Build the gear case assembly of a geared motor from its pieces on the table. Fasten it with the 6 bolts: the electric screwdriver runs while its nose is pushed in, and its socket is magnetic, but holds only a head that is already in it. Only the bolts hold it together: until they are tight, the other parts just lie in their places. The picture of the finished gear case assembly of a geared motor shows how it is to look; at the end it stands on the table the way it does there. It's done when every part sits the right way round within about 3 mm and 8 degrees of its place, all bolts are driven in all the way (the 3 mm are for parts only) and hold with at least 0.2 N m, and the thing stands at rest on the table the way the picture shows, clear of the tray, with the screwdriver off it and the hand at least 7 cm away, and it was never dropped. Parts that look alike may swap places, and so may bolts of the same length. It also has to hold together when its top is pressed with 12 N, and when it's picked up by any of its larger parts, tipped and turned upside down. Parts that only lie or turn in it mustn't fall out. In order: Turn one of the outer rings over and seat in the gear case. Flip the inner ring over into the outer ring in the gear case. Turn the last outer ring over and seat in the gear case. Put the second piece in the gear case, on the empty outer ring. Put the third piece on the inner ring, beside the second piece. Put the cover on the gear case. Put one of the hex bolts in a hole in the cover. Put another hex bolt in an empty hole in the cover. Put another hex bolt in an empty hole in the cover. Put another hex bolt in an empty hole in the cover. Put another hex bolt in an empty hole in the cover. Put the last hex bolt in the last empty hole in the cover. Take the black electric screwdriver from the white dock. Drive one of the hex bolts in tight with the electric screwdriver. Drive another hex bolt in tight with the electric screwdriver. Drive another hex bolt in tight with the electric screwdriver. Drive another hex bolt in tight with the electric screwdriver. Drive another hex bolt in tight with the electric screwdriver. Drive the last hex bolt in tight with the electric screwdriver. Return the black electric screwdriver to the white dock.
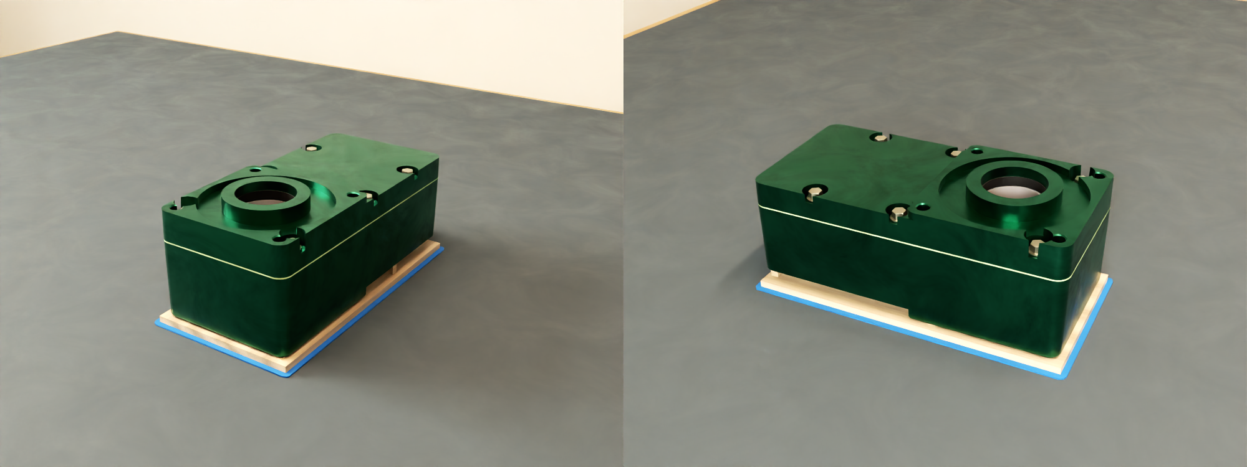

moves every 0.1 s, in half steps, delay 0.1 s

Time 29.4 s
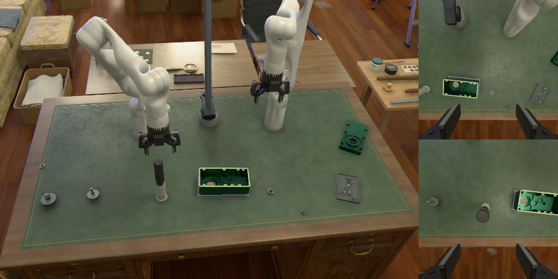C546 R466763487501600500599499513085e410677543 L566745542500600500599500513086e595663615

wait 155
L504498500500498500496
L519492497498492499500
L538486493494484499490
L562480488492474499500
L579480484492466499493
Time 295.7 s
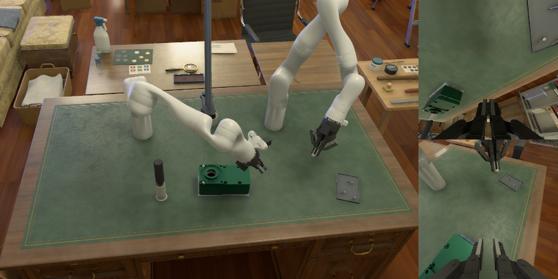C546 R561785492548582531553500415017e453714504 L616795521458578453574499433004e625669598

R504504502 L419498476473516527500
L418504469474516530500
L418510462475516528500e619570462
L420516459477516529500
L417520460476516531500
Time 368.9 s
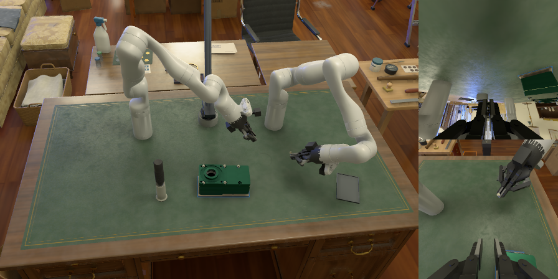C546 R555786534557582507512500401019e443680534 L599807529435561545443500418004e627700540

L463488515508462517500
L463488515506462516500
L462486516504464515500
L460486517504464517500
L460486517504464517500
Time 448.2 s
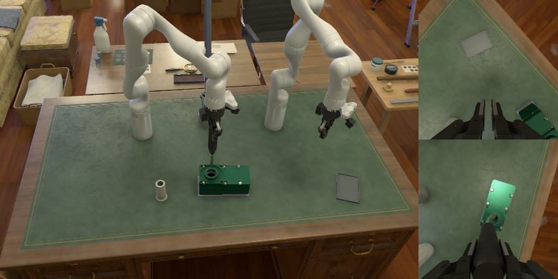C546 R518766514500600500530500405036e451673552 L623770524500600499439500421010e598665594

R588502449
R583502449
R579500454
R569500460
R552504470
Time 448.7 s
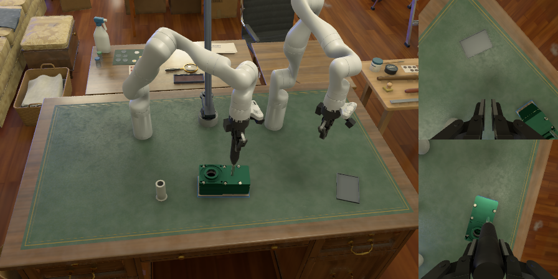C546 R538766502500600501530501405036e470686539 L623770524500600499439500421010e598665594

R531510479
R514514487
R504512495
hold
hold
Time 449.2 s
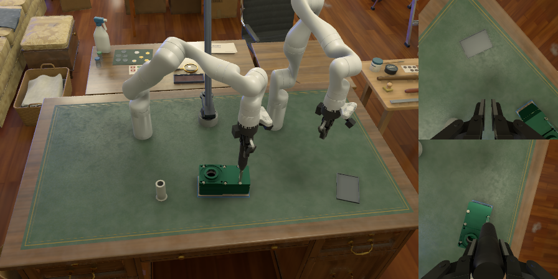C546 R543770499500600500530500405036e475690537 L623770524500600499439500421010e598665594

hold
R500498500
hold
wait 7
R502504501
R503512499
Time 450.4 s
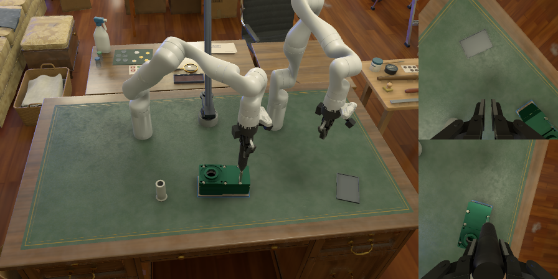C546 R543770499500600500530500405036e474690537 L623770524500600499439500421010e598665594

R501514498
R500512500
R500506500
R500504500
R500506500
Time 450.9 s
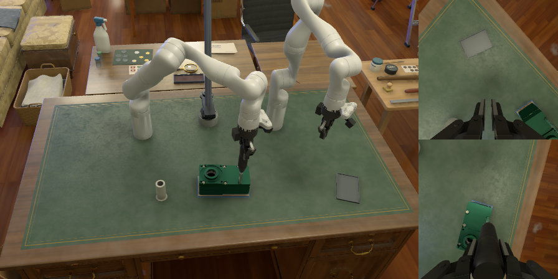C546 R543773499500600501530501405036e475691536 L623770524500600499439500421010e598665594

R500508500
R499510502
hold
R499508502
R499510502
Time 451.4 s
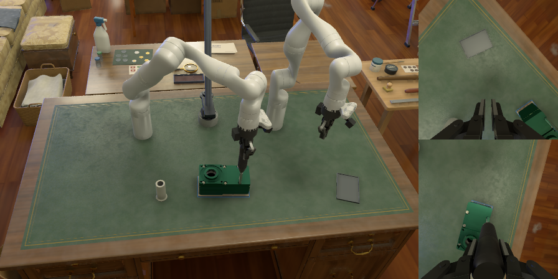C546 R543773499500600500530500405036e474690536 L623770524500600499439500421010e598665594

R500510500
R499510502
R500510500
R500512500
hold
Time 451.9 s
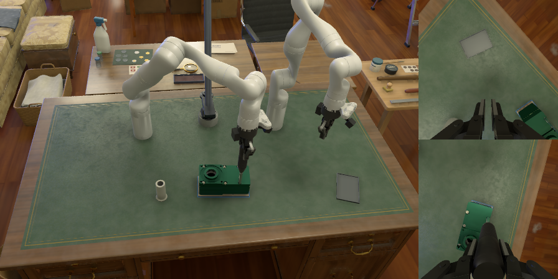C546 R543774500500600500530500405036e474690537 L623770524500600499439500421010e598665594

hold
R500512500
hold
hold
hold
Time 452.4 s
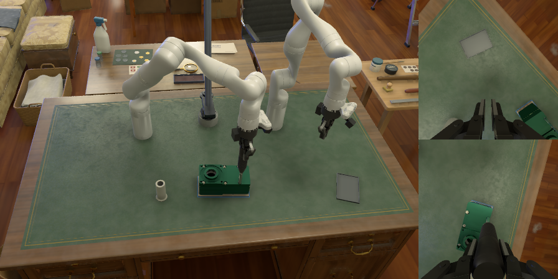C546 R543774500500600500530500405036e474690536 L623770524500600499439500421010e598665594

hold
R500512500
hold
hold
hold
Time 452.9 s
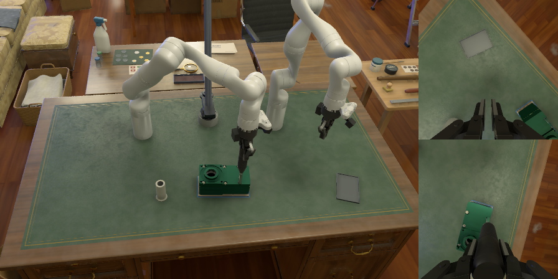C546 R543774500500600500530500405036e474690536 L623770524500600499439500421010e598665594

hold
hold
hold
R500512500
hold
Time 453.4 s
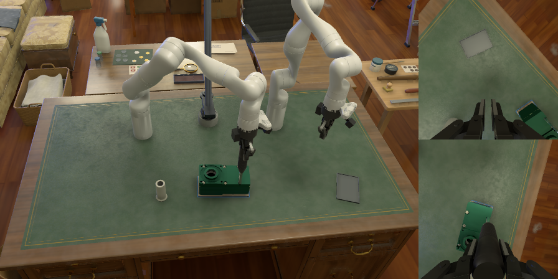C546 R543774500500600500530500405036e474690536 L623770524500600499439500421010e598665594

hold
hold
hold
R500512500
hold
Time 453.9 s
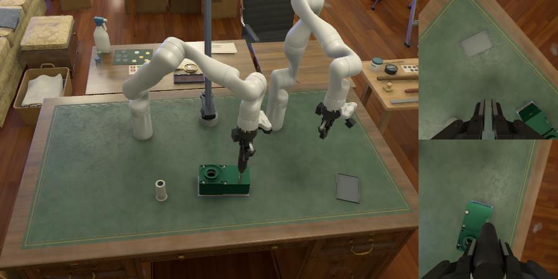C546 R543775500500600500530500405036e474690536 L623770524500600499439500421010e598665594

hold
R500512500
hold
R500512500
hold
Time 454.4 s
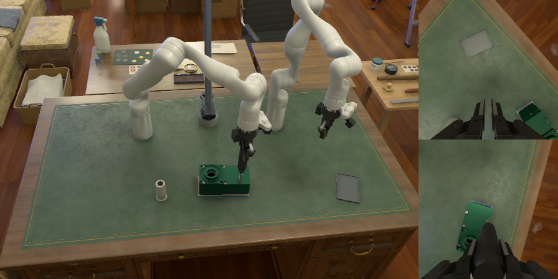C546 R543775500500600500530500405036e474690536 L623770524500600499439500421010e598665594

R500512500
hold
hold
R500512500
hold
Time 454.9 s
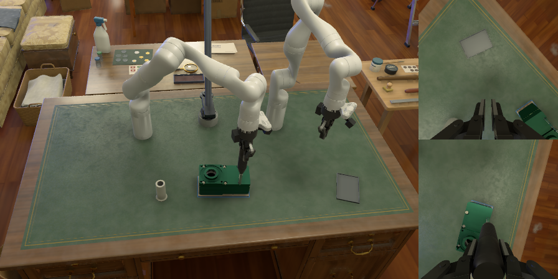C546 R543775500500600500530500405036e474690536 L623770524500600499439500421010e598665594

hold
R500512500
hold
hold
hold
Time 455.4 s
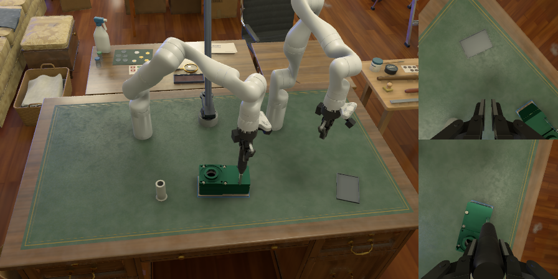C546 R543775500500600500530500405036e474690536 L623770524500600499439500421010e598665594

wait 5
Re503494512
hold
R499512502
R499510502
R499498502
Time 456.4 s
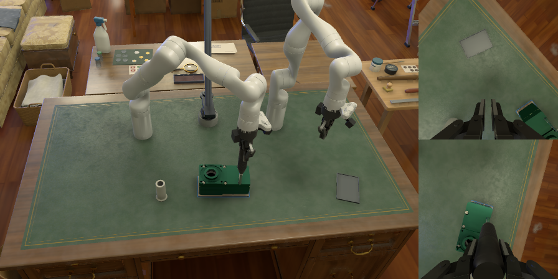C546 R543775500500600500530500405036e475689538 L623770524500600499439500421010e598665594

R500482500
R500466504
R501450513
R502450540
R504474567
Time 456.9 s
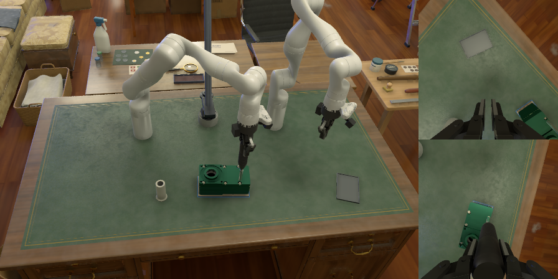C546 R543767503501600500530500405036e474687541 L623770524500600499439500421010e598665594

R506488583
R503490580
R498502565
R498510545
R497514523
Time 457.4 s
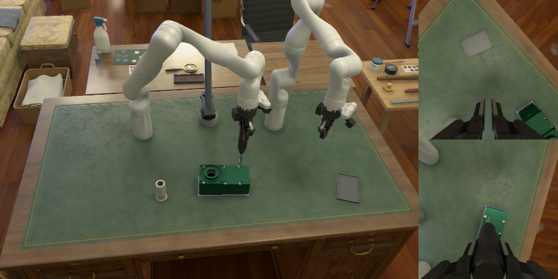C546 R543768521500600500530500405036e471681550 L623770524500600499439500421010e598665594

R499516508
hold
R500502500
hold
hold
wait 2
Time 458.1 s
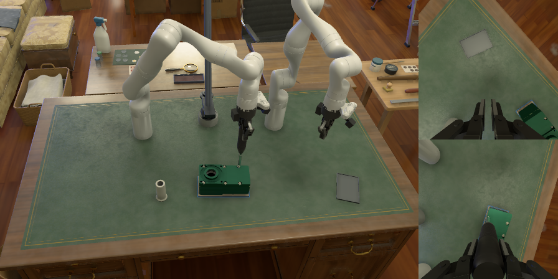C546 R543770522500600500530500405036e471681550 L623770524500600499439500421010e598665594

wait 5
R498502499
R497508497
R497512497
R499510497
R500506500
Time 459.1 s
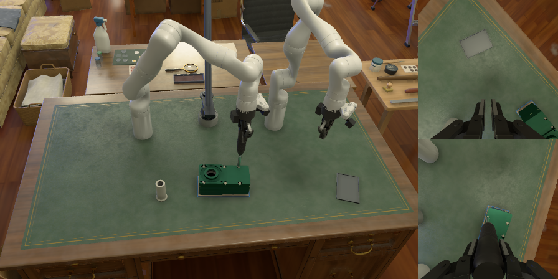C546 R542772521500600500530500405036e471681549 L623770524500600499439500421010e598665594

R499508502
R499510502
R500510500
R498510499
R498510499
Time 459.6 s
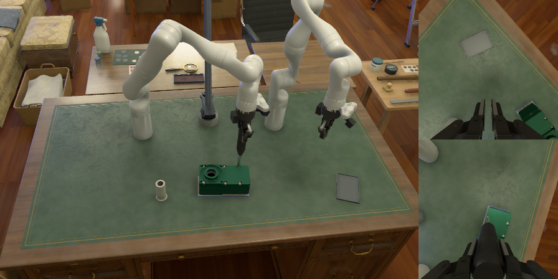C546 R542772521500600500530500405036e471681549 L623770524500600499439500421010e598665594

R499510502
R500510500
hold
hold
hold
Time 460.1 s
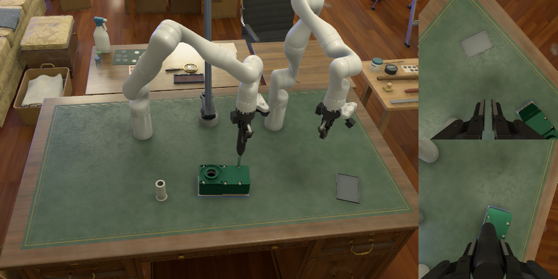C546 R542773521500600500530500405036e471681549 L623770524500600499439500421010e598665594

hold
R500508500
hold
R500510500
hold
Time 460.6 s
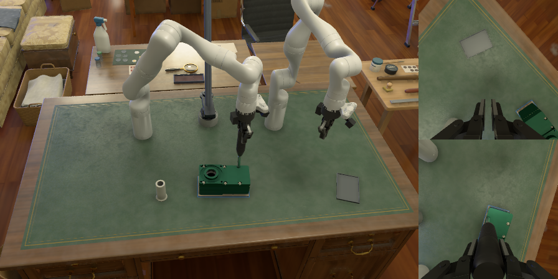C546 R542773521500600500530500405036e471681549 L623770524500600499439500421010e598665594

hold
R498510499
hold
hold
R500510500
